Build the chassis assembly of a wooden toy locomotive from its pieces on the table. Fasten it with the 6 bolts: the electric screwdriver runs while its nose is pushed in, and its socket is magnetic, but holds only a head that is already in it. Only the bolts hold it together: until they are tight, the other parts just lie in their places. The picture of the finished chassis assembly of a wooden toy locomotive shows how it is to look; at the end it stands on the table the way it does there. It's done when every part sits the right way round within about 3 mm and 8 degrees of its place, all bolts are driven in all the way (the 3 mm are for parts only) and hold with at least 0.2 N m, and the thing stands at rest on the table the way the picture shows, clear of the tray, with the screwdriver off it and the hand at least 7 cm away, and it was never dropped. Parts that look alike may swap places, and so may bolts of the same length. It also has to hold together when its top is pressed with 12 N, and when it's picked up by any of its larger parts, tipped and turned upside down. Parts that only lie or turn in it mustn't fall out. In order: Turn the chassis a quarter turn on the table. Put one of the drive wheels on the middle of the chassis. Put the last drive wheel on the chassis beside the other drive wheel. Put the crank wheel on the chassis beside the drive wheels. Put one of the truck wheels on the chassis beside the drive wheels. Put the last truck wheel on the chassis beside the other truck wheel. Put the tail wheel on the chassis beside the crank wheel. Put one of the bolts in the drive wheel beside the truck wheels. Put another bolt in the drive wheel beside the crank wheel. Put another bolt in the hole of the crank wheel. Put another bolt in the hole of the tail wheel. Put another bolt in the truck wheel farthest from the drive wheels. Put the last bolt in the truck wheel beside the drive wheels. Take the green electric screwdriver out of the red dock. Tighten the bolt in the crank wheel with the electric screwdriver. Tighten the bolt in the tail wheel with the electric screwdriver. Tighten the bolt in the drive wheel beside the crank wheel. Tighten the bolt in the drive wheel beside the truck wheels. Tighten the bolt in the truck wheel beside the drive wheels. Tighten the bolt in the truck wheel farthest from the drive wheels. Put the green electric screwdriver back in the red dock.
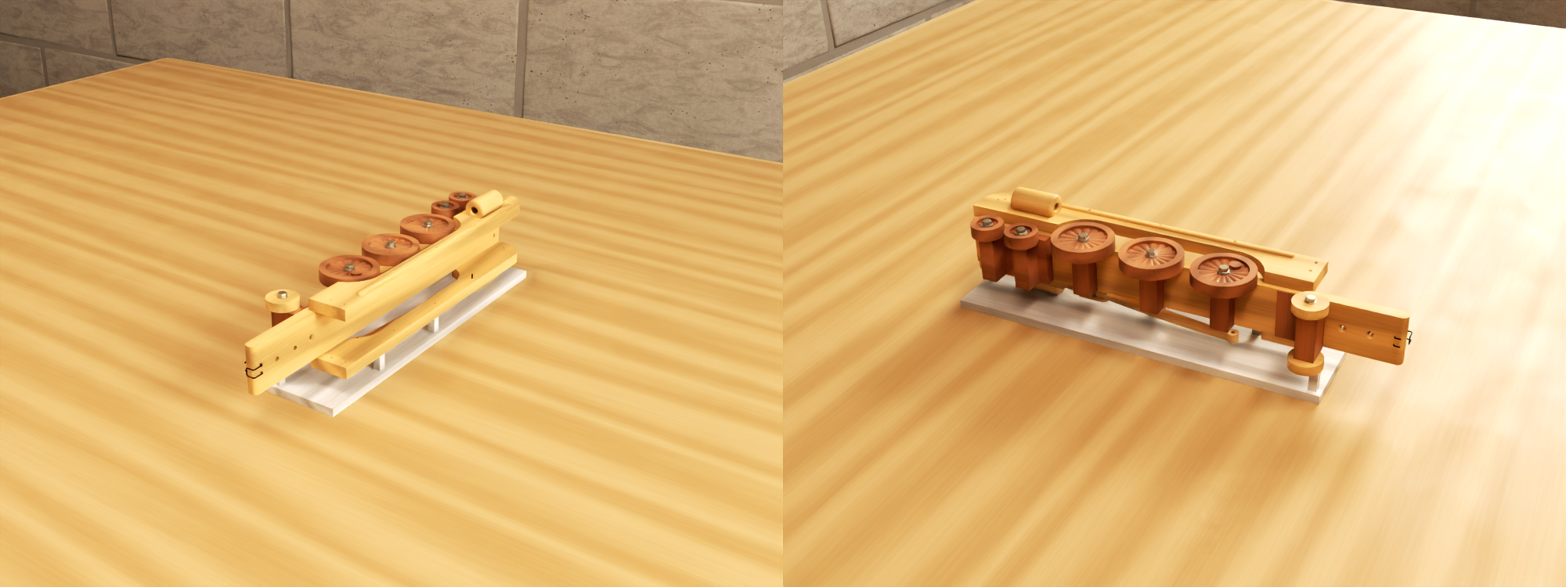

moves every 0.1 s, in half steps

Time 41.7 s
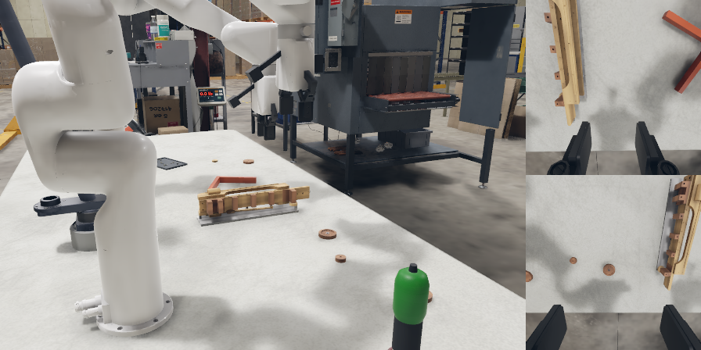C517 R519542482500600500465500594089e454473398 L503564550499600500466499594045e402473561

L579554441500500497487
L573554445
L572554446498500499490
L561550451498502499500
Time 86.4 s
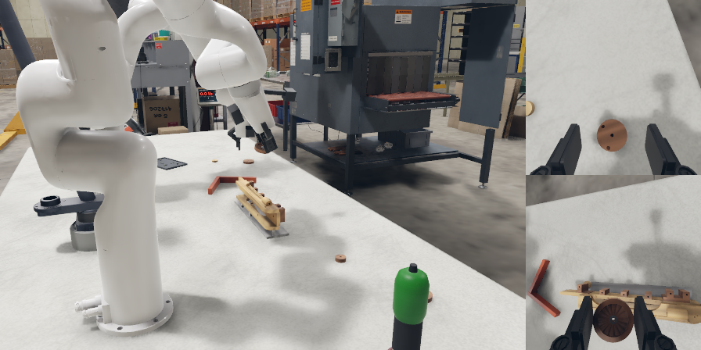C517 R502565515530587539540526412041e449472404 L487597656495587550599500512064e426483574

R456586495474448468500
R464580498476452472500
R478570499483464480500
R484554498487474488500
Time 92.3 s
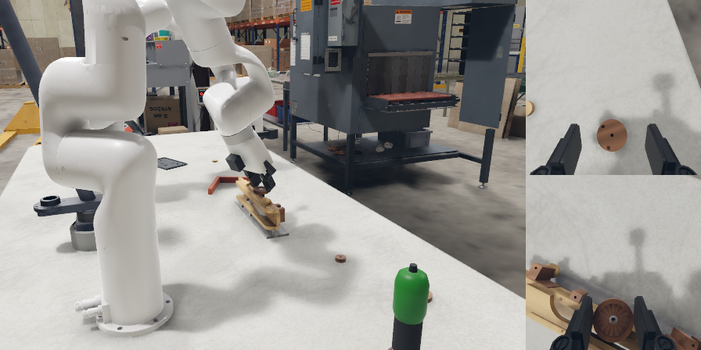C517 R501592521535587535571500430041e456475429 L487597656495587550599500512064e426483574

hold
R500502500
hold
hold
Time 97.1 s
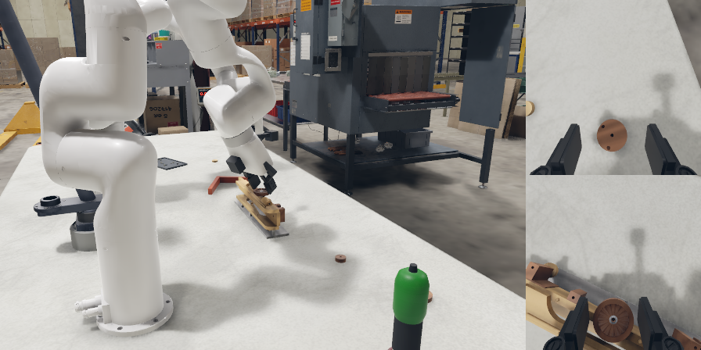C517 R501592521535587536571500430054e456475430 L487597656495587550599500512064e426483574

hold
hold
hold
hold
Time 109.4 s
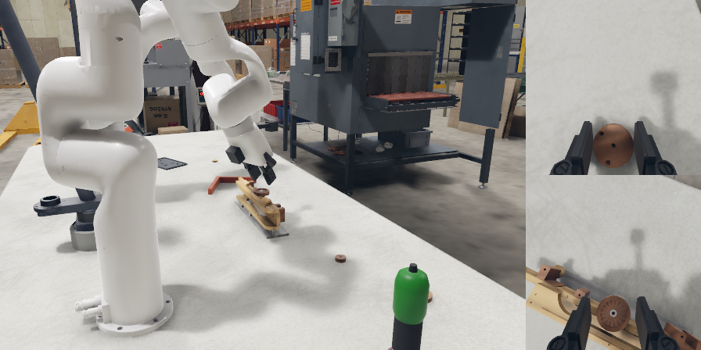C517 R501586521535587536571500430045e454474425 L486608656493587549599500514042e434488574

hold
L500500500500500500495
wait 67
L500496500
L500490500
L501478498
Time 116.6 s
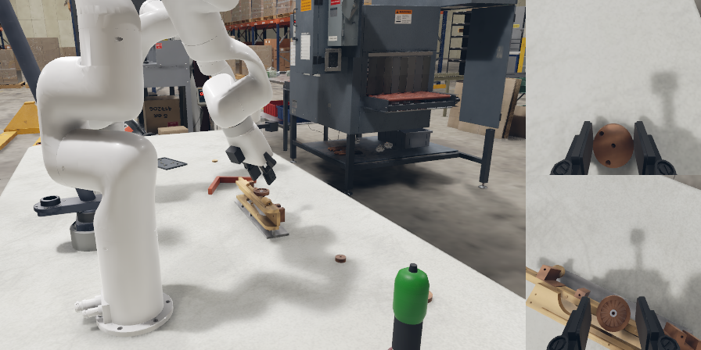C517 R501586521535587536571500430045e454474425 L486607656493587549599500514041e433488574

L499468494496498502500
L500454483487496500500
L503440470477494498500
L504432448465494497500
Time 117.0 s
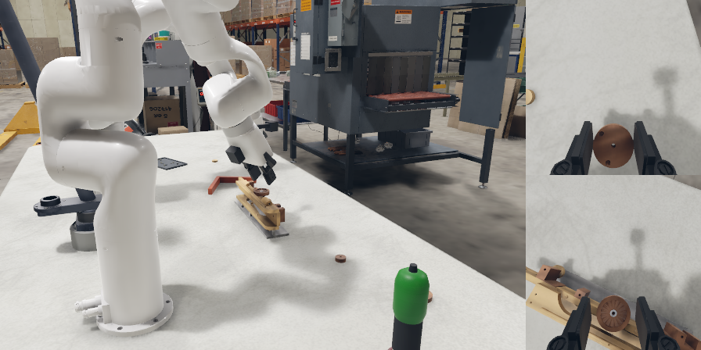C517 R501586521535587536571500430045e454474425 L486599654493589544599501515041e425482575

L506432428454492498500
L508442409447490498500
L511454398446490499500
L511468388443490500500
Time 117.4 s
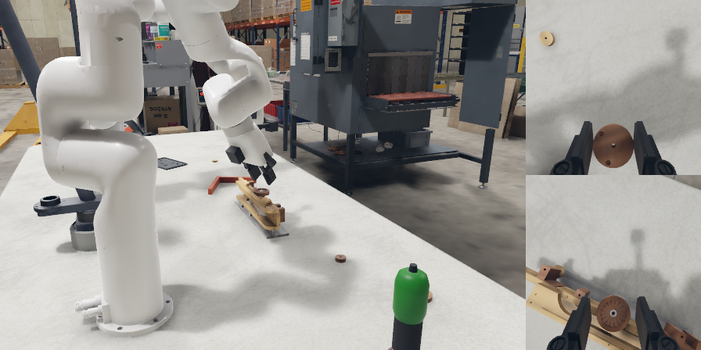C517 R501586521535587536571500430045e454474425 L487586635493599509598505521041e414477575

L513476382443490500500
L509486384444488501500
L510486386444488501500
R500492500502502501500 L511482388443490503500
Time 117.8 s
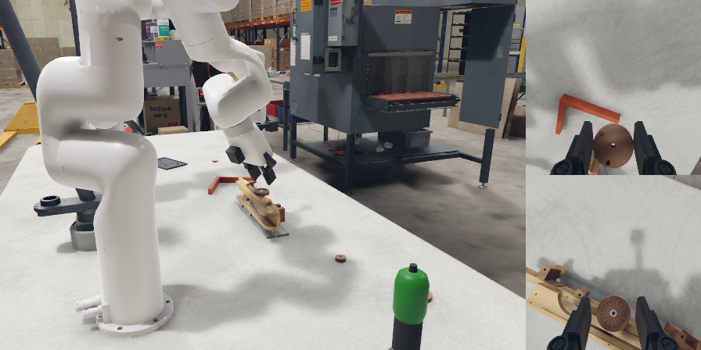C517 R501586521535587536571500430045e454474425 L489581611493595470596514525041e413477575

R501482498505506504500 L508476392445490504500
R502460494511514508500 L509468390444490505500
R503442490518524513506 L511464388444490505500
R506422485524530518500 L511460388442492507500
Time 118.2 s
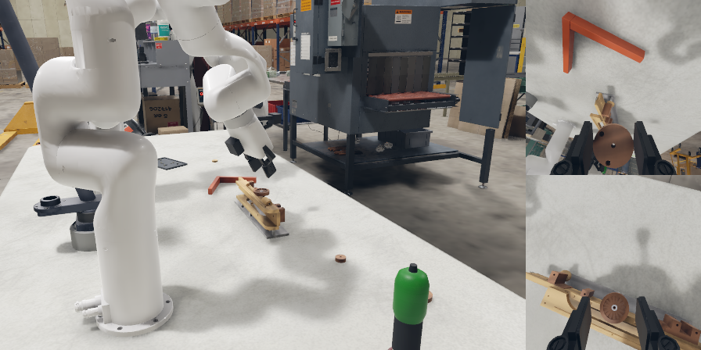C517 R501578520534586539564510423046e452472418 L491575588494577436593527524041e416478576

R508414476526534522500 L509456390444492505500
R511406468528538523500 L510454393442492507500
R505408469528538523506 L509458397444492508500
R509408467528538526500 L507458396444494508500
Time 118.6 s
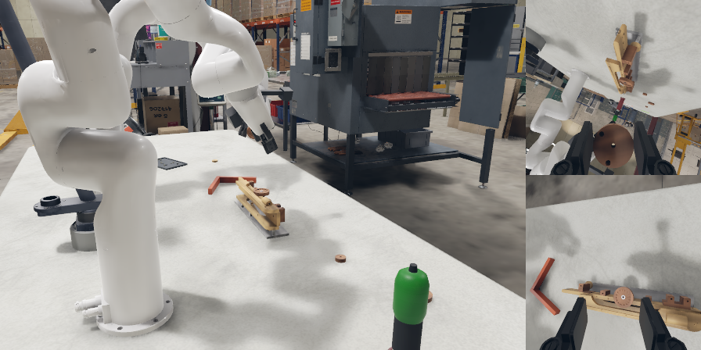C517 R503560514531583547538534414057e446472400 L493566566495547412590540516041e419480578

R510400473528536526505e486518412 L509454394444496508500
R510400473526534529500 L509454394443496510500
R505404476526534529500 L509456397444496511500
R506410482524532528500 L509456394443496510500
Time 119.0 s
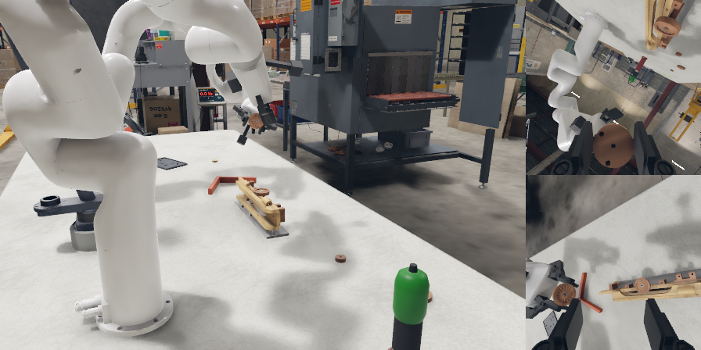C517 R505539508529578556506557418062e442477383 L495556544495509401587549500041e423482578

R502436491518524523500 L511456398446498509500
R500462497512518517500 L508458406450498510500
R499482504508510509500 L504462414454500508500
R497502508502504504500 L504472438465498507500
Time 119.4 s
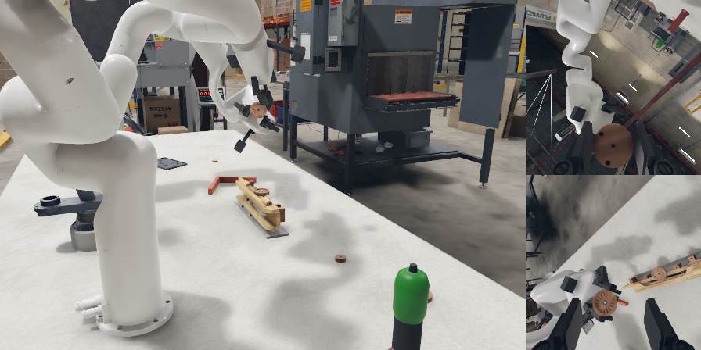C517 R504530507527575560488565425062e440478379 L497547525496474403584551483041e429486577

R500508507502502501500 L501484458476500505500
L501494478486500505500
L500500490
L501500498
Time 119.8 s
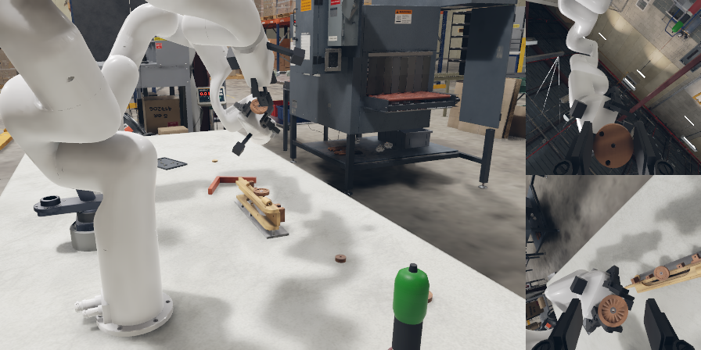C517 R504531508527575561486565425062e440478380 L497545519497463407583551477041e432487577

hold
hold
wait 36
R498504503
R497506508500500500494
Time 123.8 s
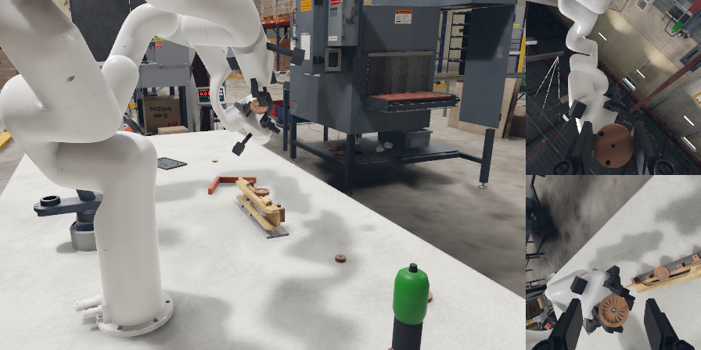C517 R504531508527575561487565425062e440478380 L497545519497463407583551477041e432487577

R495514514
R494518518499500502489
R493522520500500503500
R492524521
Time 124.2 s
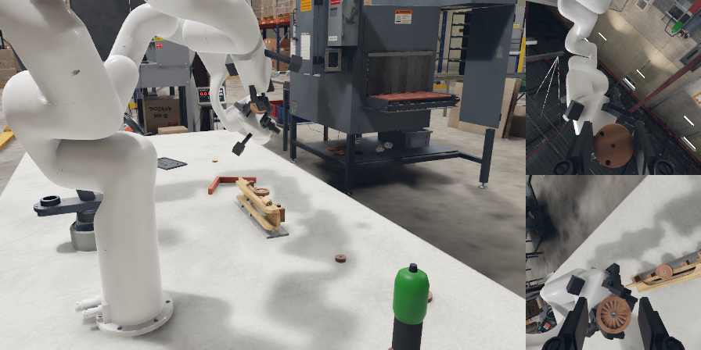C517 R503535512526575561486565425051e442476384 L497545519497463407583551477041e432487577

R494520518
R494516515
R498508509
R496506505
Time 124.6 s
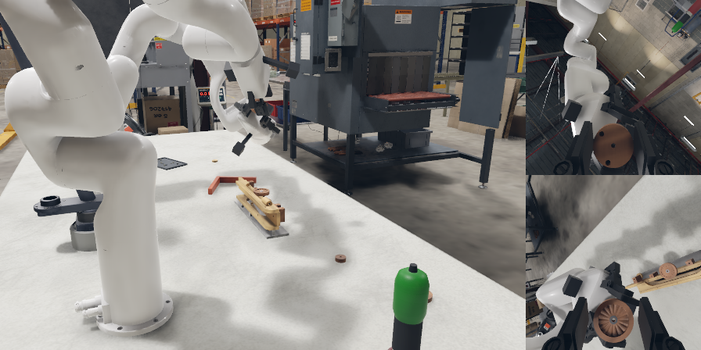C517 R502538515526575561486565425051e443475387 L497545519497463407583551477041e432487577

R499502502
hold
hold
hold
Re479498512
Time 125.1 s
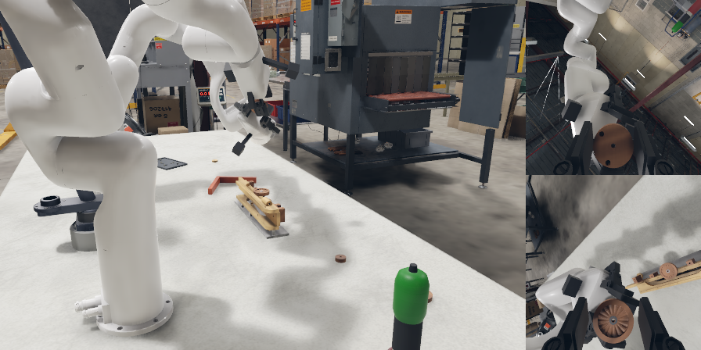C517 R502538515526575561486565425051e443475387 L497545519497463407583551477041e432487577

hold
hold
R501500498500500500500
hold
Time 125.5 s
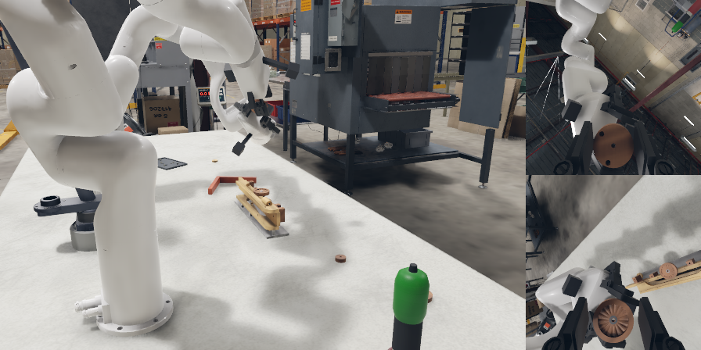C517 R502538515526575561486565425051e440475389 L497545519497463407583551477041e432487577

R500500500
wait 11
R500500500500500500487
hold
hold
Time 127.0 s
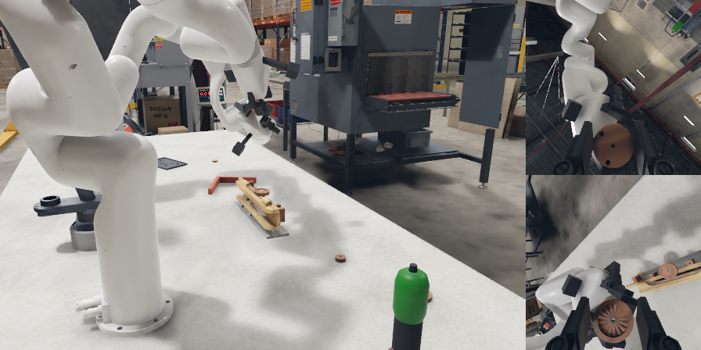C517 R502538515526575561486565425047e440475389 L497545519497463407583551477041e432487577

hold
hold
hold
R500500500500500500495
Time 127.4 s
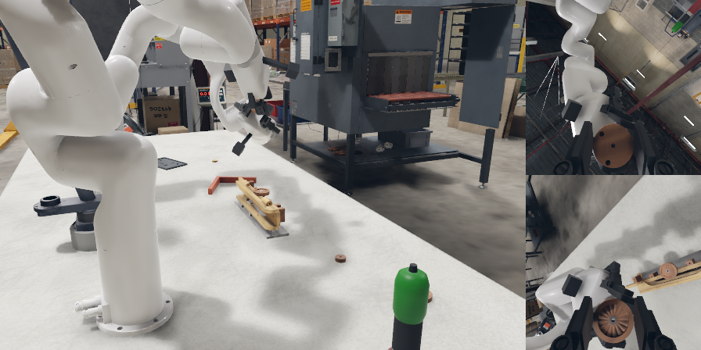C517 R502538515526575561486565425041e440475389 L497545519497463407583551477041e432487577

hold
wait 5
L500500500498500499515
hold
L500500500500500500500
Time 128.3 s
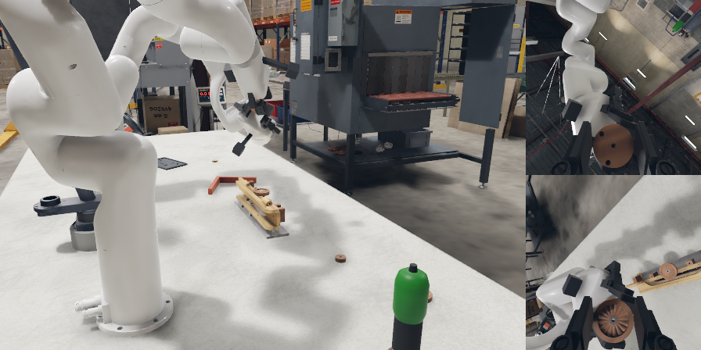C517 R502538515526575561486565425041e440475389 L497545519497463407583551477048e432488577

hold
hold
hold
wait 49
R501496496 L499504504
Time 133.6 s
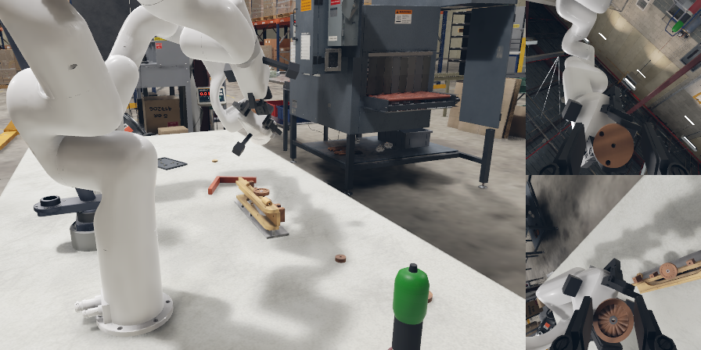C517 R502538515526575561486565425041e440475389 L497545519497463407583551477057e432487577

R503494492 L497508508
R504492488498498499500 L494516515
R505498484496492495500 L492522521
R503512480490482487500 L488530533504500501500
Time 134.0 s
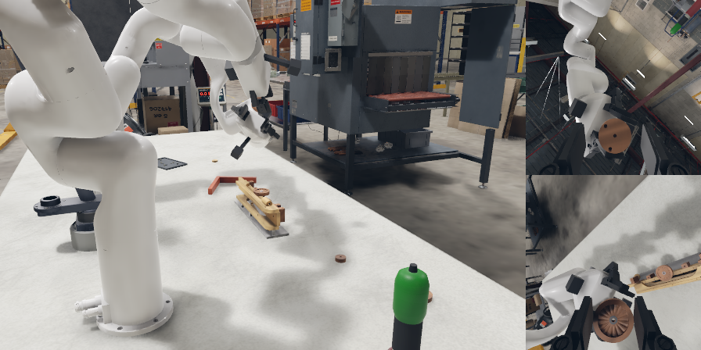C517 R503537512526576560491564424041e440476386 L495549523498463407583551477057e433489578

R501534478483474480500 L485532544510502500500
R500556480479464472500 L479534559520504503500
R500574480473456465500 L476532572530506507500
R494588481472450464500 L474530583540508507500
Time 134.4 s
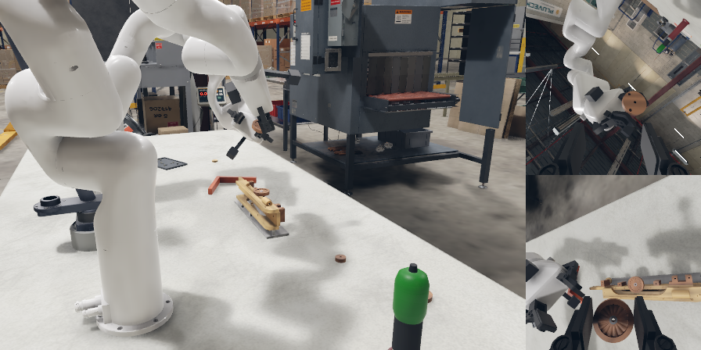C517 R502550508526580554526548416041e441475387 L491555536496479402580557484057e431488581

R494586485473448465500 L472532589546508509500
R492590484471448466500 L472532599552508511500
R489586484471448466500 L471534603553508512500
R492584484473450470500 L470534600552508511500
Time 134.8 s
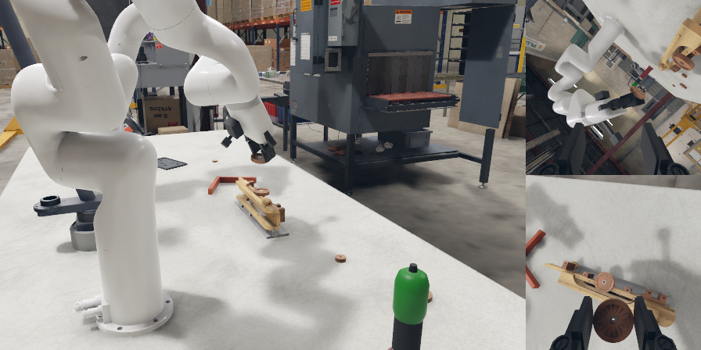C517 R501568504527584547566519427041e444473394 L485563556491514401575566502057e424483581

R495584484475452474500 L469532599552508511495
R498570489482462481500 L470530600552508511500
R498556493485474486500 L470530605552508511500
R500536497493486492500 L468530603552506511500
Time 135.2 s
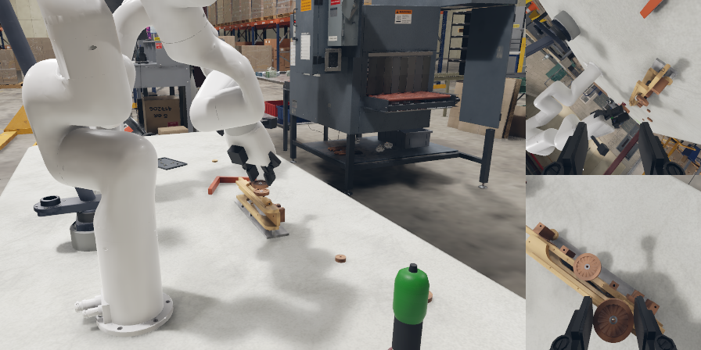C517 R500582502527587542583501444041e448472406 L478569578485546413570567523052e419481581

R498522499497492498500 L468530601552506511500
L468530601554506511500
L467532602553506512500
L466530607554504511500
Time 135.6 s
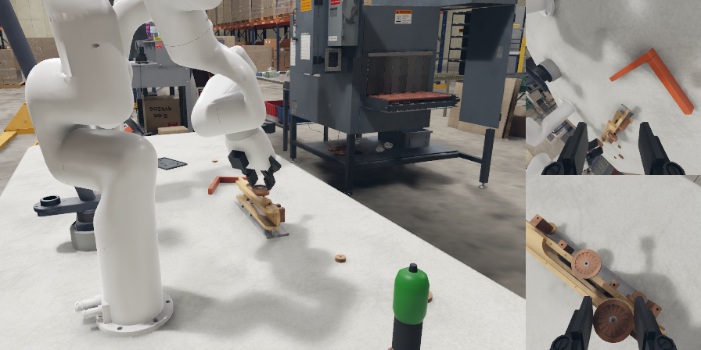C517 R500584502527587542584500446041e449472408 L472575596479570432567561542052e415479579

R500500500 L466530607554504511493
L469528606554504511500
L472528601553504509500
L472528601553504509500
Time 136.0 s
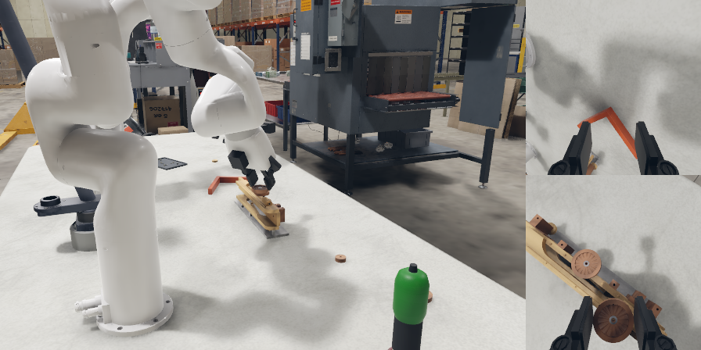C517 R500584502527587542584500446041e449472408 L464582621471590467563544564045e413477578

L474524603556504509500
L471524603556504509500
L469524599554504508500
L468526601551504508500
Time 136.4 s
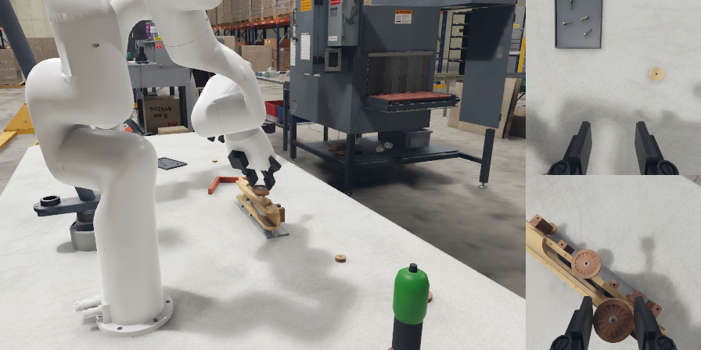C517 R500584502527587542584500446041e449472408 L458586640465594498562525574045e412477577

L472528599551504508500
L477532585545502506500
L483534560535502503500
L489536539523502502500
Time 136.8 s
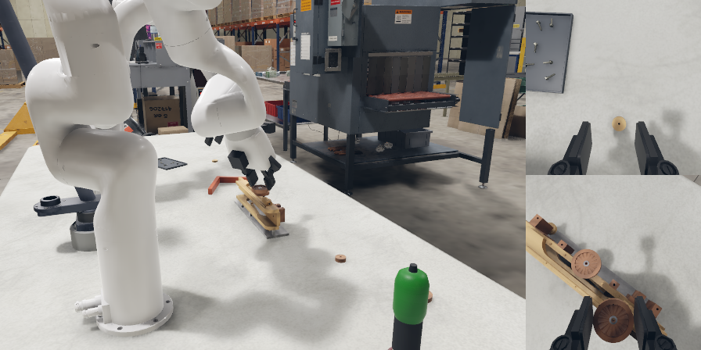C517 R500584502527587542584500446041e449472408 L453593659461588528562503578045e416479579

L496532519513502500500
L502524507506502499500
L500518500
hold
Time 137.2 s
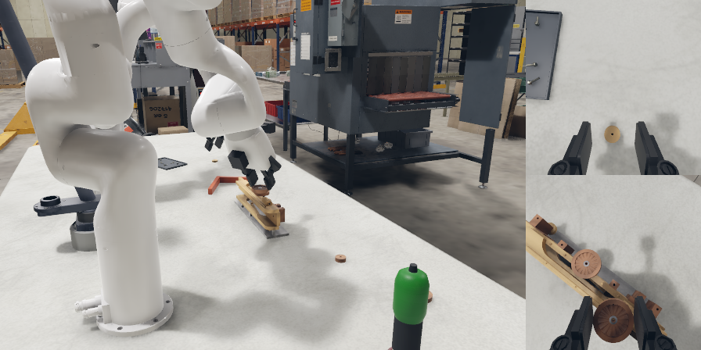C517 R500584502527587542584500446041e449472408 L453598661461587531563500578045e419481580

hold
hold
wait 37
R502500501
R504500505
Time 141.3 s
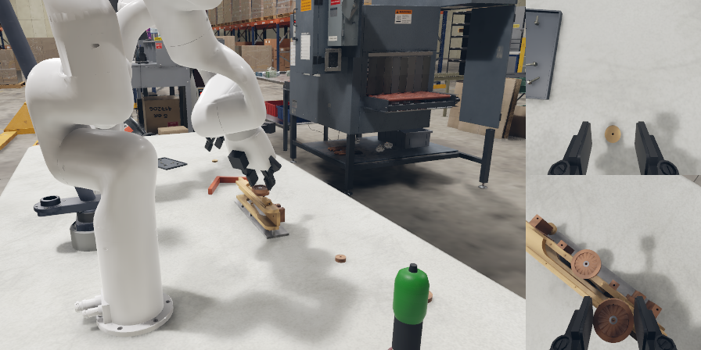C517 R500584502527587542584500446041e449472408 L453598660461587531563500578045e419481580

R507502510
R513504520
R518506526
R518510526
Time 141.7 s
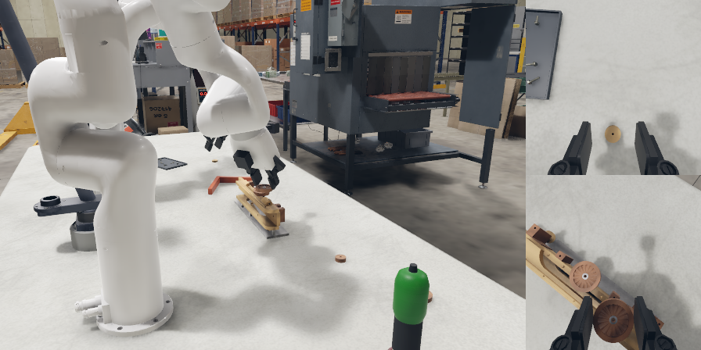C517 R503585507526587542584500446041e451472413 L453598660461587531563500578045e419481580

R516514522500502497500
R511520516
R506522509
R499526502
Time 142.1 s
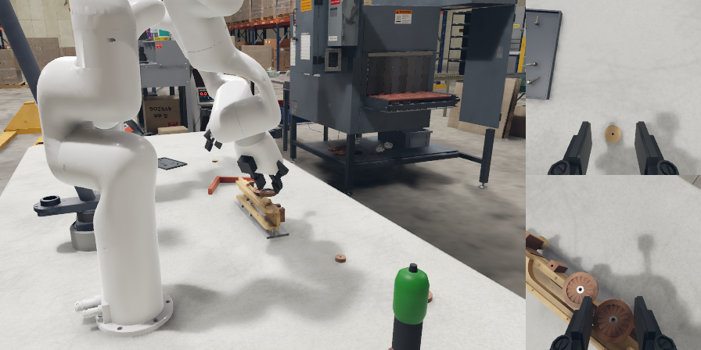C517 R505590509527587541584499446041e455473420 L453598660461587531563500578045e419481580

R502518501
R500514500
hold
R506496502
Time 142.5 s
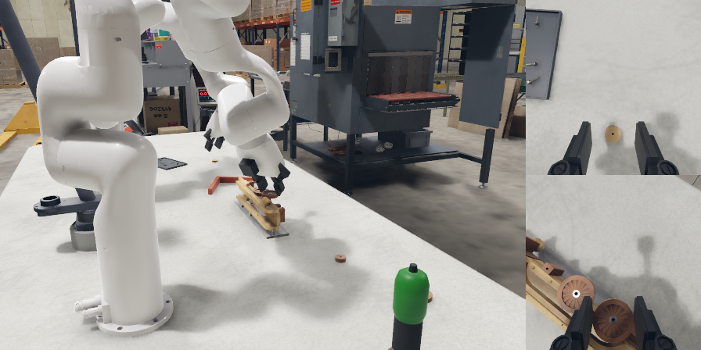C517 R506590510528586542584499445041e456474423 L453598660461587531563500578045e419481580

hold
hold
hold
hold
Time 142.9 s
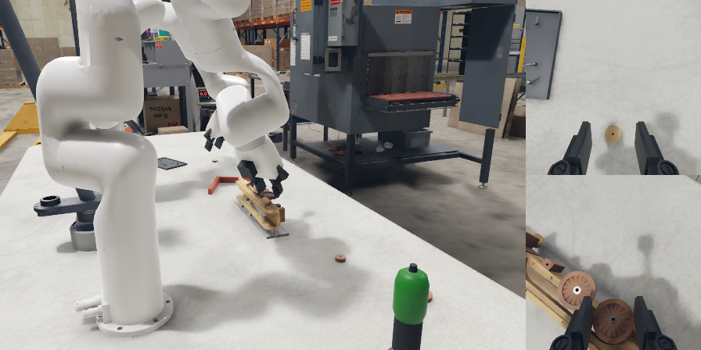C517 R505591509528587542584499446042e456474423 L453598660461587531563500578045e419481580

hold
hold
hold
hold
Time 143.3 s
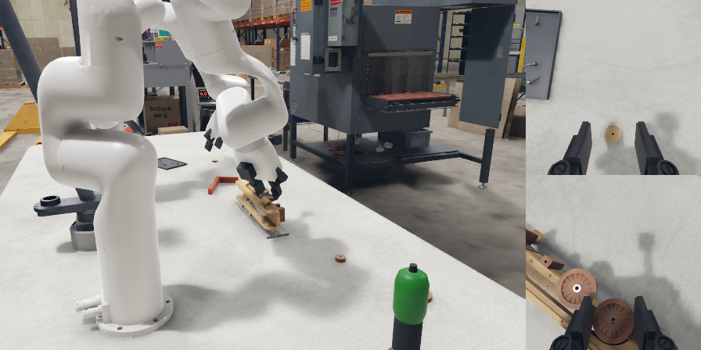C517 R504592509527587541584499446042e457474424 L453598660461587531563500578045e419481580

hold
hold
hold
hold
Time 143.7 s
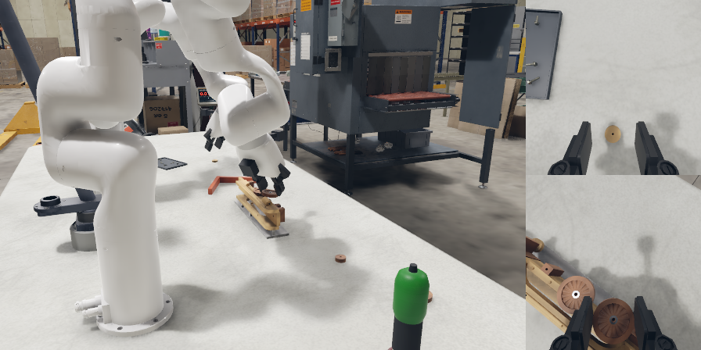C517 R506590510528586542583500445042e456474423 L453598660461587531563500578045e419481580

R492508497499498502500
hold
hold
hold
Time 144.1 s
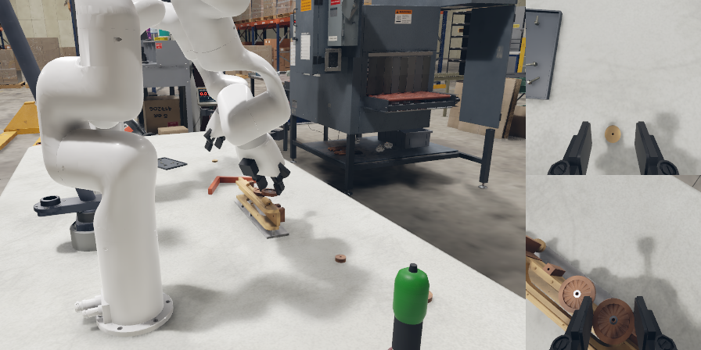C517 R507590510528586543584500445042e456474423 L453598660461587531563500578045e419481580

hold
hold
hold
hold
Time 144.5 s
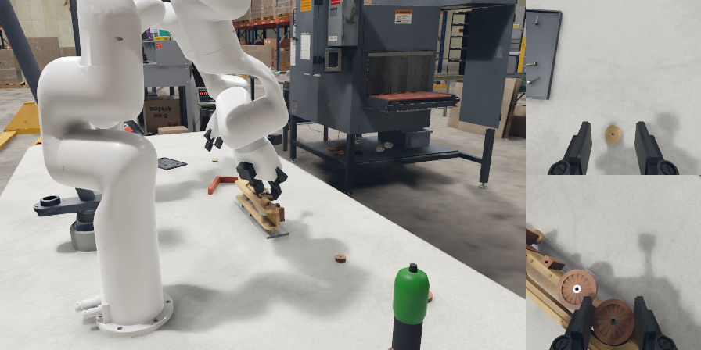C517 R505591510528586542584500446042e457474424 L453598660461587531563500578045e419481580

hold
hold
hold
hold
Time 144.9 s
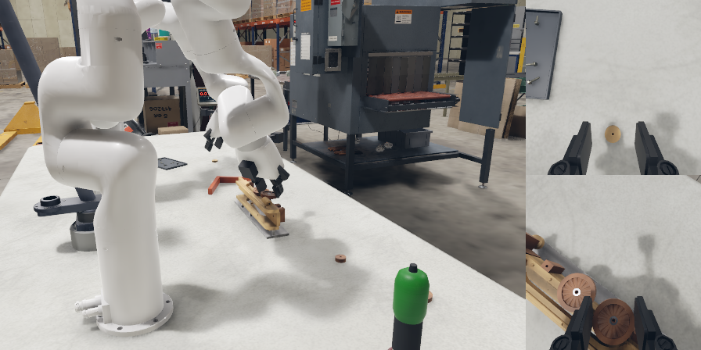C517 R504593509526587541584500446042e457474424 L453598660461587531563500578045e419481580

R498500499
hold
hold
hold
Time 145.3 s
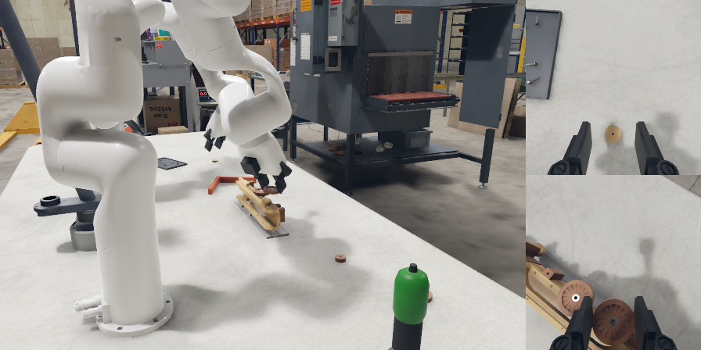C517 R507589510529585543583500445042e456474423 L453598660461587531563500578045e419481580

hold
hold
hold
hold
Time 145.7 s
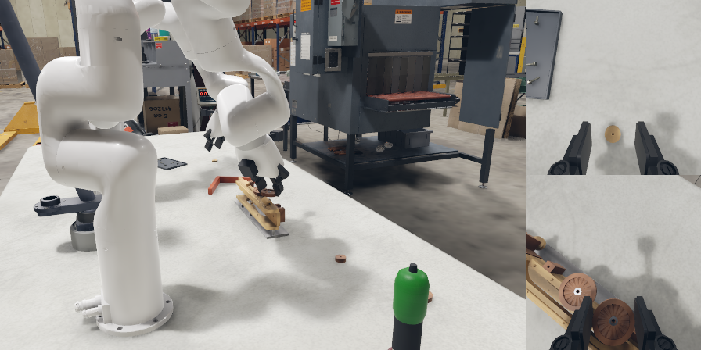C517 R507589510529585543583500445041e456474423 L453598660461587531563500578045e419481580

R500508500
R494508498
R511494506
hold
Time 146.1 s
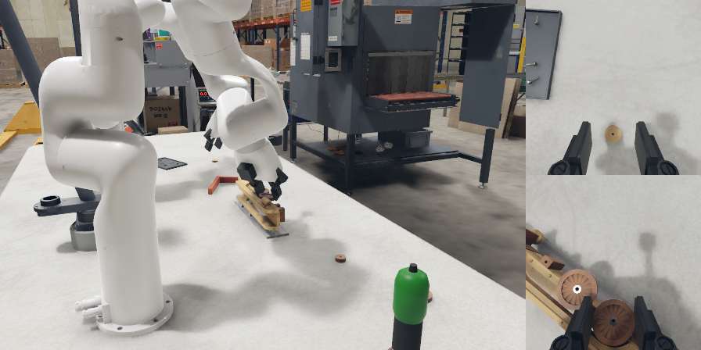C517 R505591509528586542584500446041e457474425 L453598660461587531563500578045e419481580

hold
hold
hold
hold
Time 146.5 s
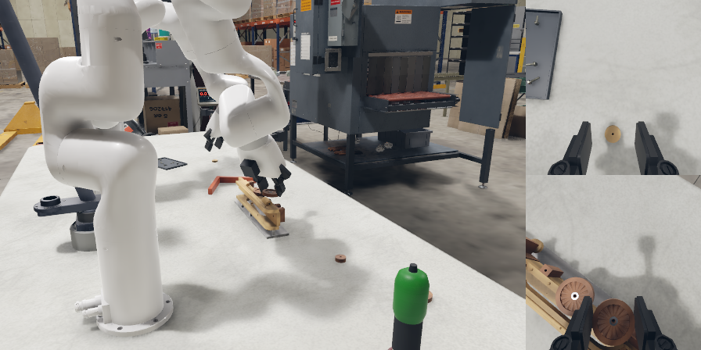C517 R506591510528586542584500445041e457474424 L453598660461587531563500578045e419481580

R494506498
hold
hold
hold
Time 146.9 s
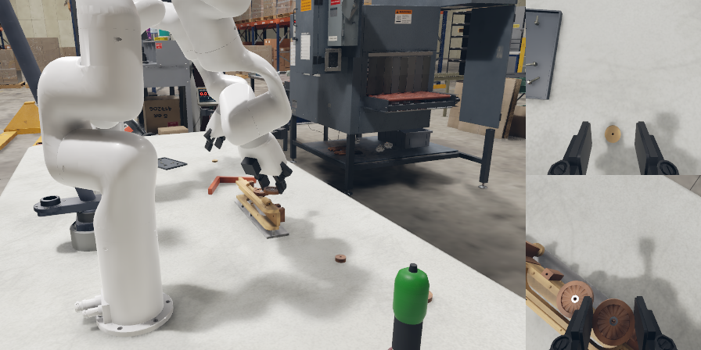C517 R507591510528586543584500445041e457474423 L453598660461587531563500578045e419481580

hold
hold
hold
hold
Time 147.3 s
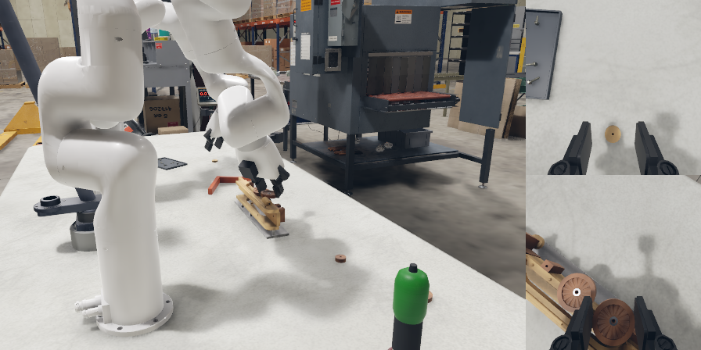C517 R507590510528586543584500445041e457474424 L453598660461587531563500578045e419481580

hold
hold
hold
hold
